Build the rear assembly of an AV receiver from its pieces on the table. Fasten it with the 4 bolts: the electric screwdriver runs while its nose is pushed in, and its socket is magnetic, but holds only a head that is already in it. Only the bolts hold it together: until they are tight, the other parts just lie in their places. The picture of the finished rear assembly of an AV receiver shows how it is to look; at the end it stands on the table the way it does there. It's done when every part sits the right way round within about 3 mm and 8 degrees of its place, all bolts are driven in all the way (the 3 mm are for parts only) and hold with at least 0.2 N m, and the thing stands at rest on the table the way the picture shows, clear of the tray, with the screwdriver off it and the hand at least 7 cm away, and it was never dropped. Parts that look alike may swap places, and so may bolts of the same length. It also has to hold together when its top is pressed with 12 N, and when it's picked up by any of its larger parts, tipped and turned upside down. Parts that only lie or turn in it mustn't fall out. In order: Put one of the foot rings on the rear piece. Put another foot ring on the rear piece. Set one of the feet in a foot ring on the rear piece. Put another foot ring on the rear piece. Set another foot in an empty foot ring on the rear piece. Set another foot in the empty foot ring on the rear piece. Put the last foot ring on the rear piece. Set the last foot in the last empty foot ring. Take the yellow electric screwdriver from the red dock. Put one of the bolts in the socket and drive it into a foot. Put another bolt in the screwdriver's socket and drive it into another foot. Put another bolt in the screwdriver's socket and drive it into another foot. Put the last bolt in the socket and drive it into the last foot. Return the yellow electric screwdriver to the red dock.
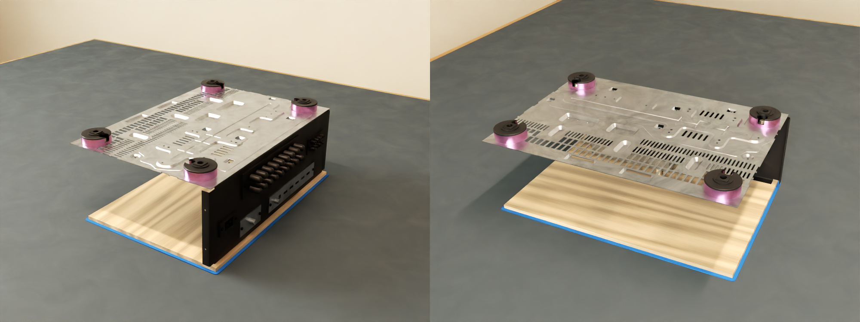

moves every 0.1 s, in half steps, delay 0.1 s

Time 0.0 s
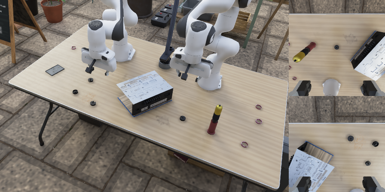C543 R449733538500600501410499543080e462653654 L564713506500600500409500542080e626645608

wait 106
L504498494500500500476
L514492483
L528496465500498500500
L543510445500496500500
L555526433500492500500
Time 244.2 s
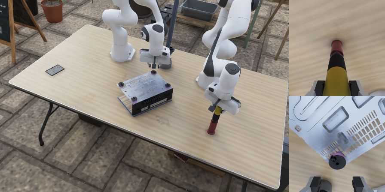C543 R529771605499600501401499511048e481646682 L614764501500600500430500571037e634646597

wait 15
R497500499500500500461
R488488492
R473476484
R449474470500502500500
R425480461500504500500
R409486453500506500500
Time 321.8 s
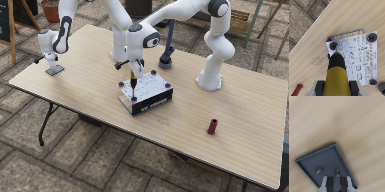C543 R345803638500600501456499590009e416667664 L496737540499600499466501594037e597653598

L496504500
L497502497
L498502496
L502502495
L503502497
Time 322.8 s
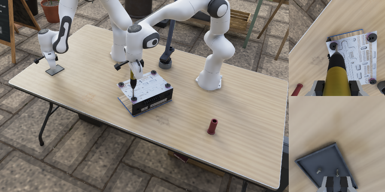C543 R345803638500600501456499590009e416667664 L496737539500600501466499594037e596653597

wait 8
L500502500
L499502503
hold
L499504503
L500506500
hold
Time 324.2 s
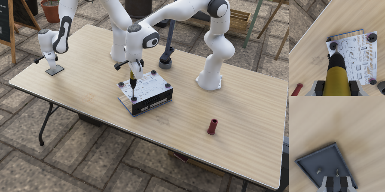C543 R345803638500600501456499590009e416667664 L495737540500600500466500594037e596653597

L500506500
L501508502
hold
L500506500
hold
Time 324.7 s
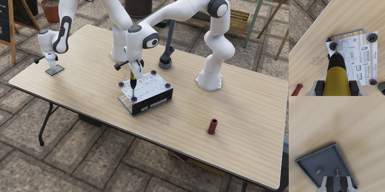C543 R345803638500600501456499590009e416667664 L496738540500600500466500594037e596653597

L500508500
hold
hold
hold
hold
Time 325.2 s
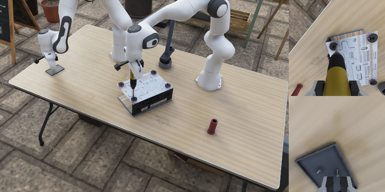C543 R345803638500600501456499590009e416667664 L496738540500600500466500594037e596654597

hold
hold
hold
hold
hold
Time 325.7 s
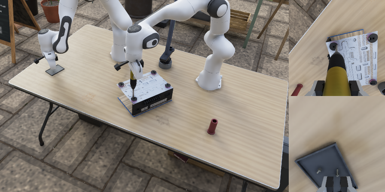C543 R345803638500600501456499590009e416667664 L496738540500600500466500594037e596654597

hold
hold
hold
hold
hold
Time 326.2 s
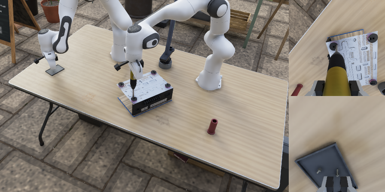C543 R345803638500600501456499590009e416667664 L496738540500600500466500594037e596654597

hold
hold
hold
hold
hold
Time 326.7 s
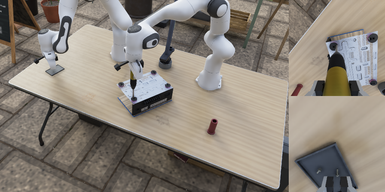C543 R345803638500600501456499590009e416667664 L496738540500600500466500594037e596654597

hold
L499506503
hold
L501508502
hold
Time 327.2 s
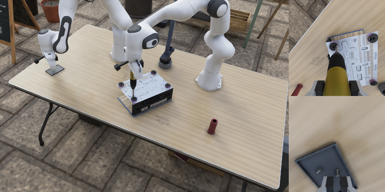C543 R345803638500600501456499590009e416667664 L495738540500600499466501594037e596654597

L500506500
L498506501
hold
hold
L500506500
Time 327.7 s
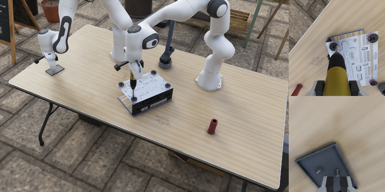C543 R345803638500600501456499590009e416667664 L495739540500600499466501594037e596654597

hold
hold
L500508500
hold
hold
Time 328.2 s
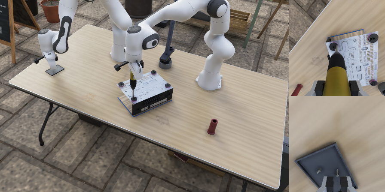C543 R345803638500600501456499590009e416667664 L495739540500600500466500594037e596654597

L501508502
hold
hold
hold
L500508500
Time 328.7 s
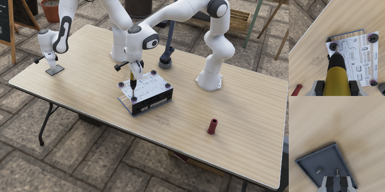C543 R345803638500600501456499590009e416667664 L496739540500600499466500594037e596654597

hold
hold
hold
hold
hold
hold
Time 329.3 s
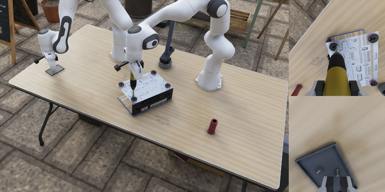C543 R345803638500600501456499590009e416667664 L496739540500600500466500594037e596654597

hold
hold
hold
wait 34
R506506504
R514512507502502499500
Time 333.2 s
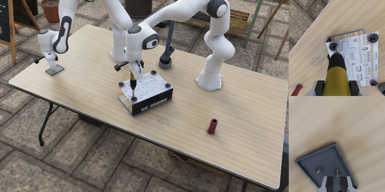C543 R345803638500600501456499590009e416667664 L496739540500600500466500594037e596654597

R514516507
R508516503
R503514501
R502510499
R500506500
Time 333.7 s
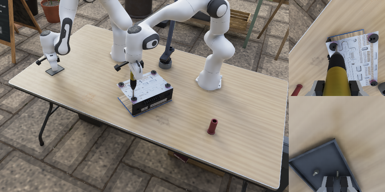C543 R347807639501600502457499590009e415668663 L496739540500600500466500594037e596654597

R500504500
R500504500
R498502501
hold
hold
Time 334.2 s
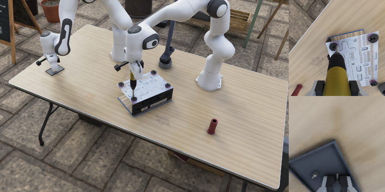C543 R347808639501600502457499590009e415669663 L496739540500600500466500594037e596654597

R500502500500500500497
hold
hold
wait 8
R502500499
R503498501 L500502500
